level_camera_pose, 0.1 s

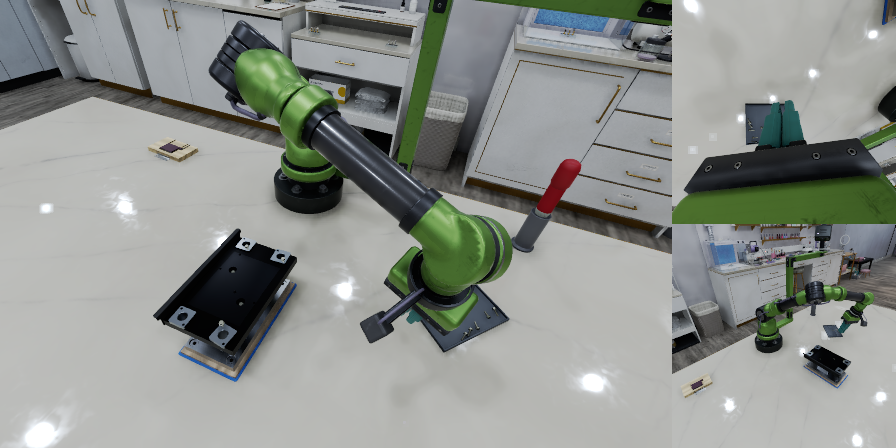R 135 408 275, 4 94 34, -73 -20 65, 6. Camera 500, 4 67 74, 100 -6 0
R534602319504594534427480565006

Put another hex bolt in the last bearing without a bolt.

R531601318506592538438473574000
